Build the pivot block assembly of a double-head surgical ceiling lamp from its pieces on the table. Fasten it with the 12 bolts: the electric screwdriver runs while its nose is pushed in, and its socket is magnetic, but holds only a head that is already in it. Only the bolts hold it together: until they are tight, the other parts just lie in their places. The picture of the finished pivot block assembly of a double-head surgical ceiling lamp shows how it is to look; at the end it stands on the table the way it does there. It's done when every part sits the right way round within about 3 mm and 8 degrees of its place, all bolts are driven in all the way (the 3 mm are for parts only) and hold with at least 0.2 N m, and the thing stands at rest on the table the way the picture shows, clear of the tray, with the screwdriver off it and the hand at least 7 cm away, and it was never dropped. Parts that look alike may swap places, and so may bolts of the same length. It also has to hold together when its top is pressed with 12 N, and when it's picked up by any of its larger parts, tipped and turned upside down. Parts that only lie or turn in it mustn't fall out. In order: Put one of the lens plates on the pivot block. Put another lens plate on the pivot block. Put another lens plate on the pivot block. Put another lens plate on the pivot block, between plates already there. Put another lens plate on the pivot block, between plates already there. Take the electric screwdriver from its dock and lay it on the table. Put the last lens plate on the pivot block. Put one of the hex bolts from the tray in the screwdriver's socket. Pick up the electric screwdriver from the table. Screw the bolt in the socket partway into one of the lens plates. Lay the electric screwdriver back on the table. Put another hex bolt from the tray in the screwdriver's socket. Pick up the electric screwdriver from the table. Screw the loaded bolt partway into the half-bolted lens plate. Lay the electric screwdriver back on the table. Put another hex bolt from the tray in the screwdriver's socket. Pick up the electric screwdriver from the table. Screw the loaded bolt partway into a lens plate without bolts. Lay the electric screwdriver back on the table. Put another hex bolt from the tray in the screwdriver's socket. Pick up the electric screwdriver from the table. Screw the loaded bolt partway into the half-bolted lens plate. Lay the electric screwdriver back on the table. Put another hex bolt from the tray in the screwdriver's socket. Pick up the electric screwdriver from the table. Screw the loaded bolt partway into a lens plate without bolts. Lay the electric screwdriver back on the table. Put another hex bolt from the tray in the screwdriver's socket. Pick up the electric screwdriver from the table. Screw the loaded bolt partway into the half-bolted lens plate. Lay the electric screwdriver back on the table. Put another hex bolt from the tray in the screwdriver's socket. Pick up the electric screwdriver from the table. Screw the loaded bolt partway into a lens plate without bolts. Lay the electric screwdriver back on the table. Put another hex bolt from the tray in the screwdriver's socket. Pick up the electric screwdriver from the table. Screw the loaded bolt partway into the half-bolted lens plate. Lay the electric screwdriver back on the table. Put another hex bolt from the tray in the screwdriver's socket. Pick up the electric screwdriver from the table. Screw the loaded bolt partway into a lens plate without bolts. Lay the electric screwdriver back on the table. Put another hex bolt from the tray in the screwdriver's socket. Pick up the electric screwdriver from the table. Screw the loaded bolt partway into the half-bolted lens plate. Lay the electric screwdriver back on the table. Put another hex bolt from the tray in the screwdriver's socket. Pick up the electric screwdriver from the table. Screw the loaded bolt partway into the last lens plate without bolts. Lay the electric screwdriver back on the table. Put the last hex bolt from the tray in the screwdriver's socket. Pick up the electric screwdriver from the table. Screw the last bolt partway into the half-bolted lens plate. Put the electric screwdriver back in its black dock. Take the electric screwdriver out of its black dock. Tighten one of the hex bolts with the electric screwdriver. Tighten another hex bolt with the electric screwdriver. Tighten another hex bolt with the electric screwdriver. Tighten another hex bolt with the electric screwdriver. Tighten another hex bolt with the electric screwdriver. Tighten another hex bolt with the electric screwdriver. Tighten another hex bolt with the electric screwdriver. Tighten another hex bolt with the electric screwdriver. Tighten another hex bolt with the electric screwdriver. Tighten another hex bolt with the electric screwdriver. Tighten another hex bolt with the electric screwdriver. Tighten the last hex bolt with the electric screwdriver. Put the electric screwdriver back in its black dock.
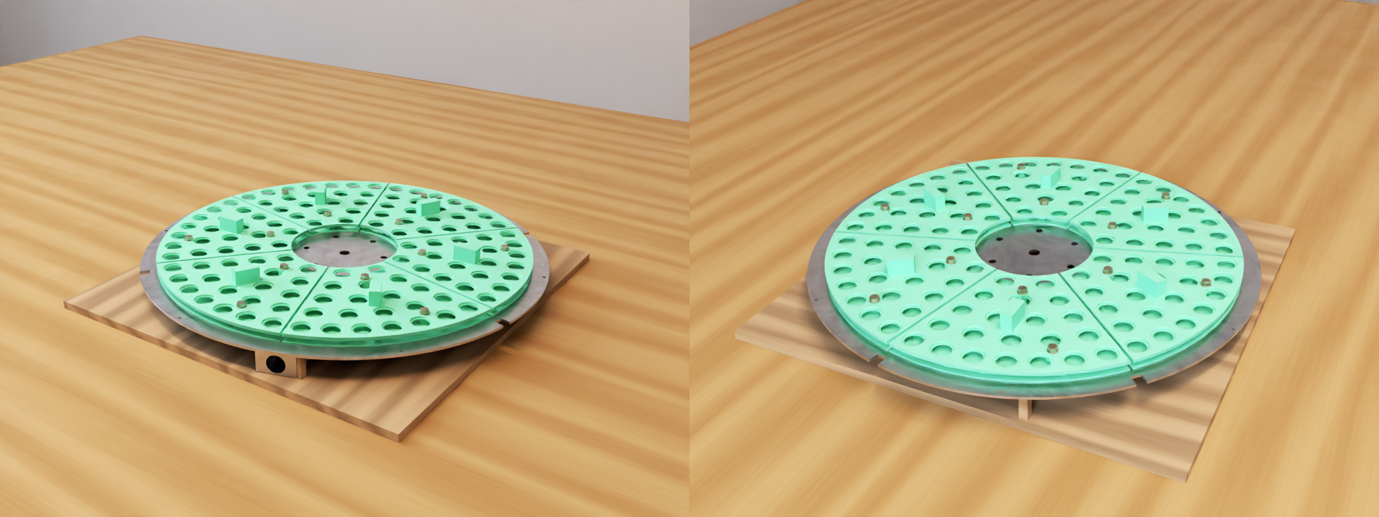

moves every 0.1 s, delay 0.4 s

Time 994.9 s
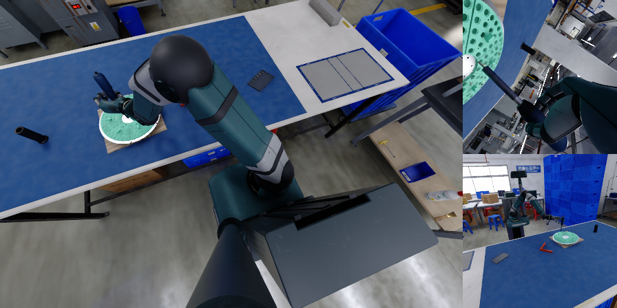C569 R380623365458522588409491459024t516528624i522567625m505567624e481545304

R533506517482511500500
R533505517482512500500
R534505517482512500500
R534504515482513501500
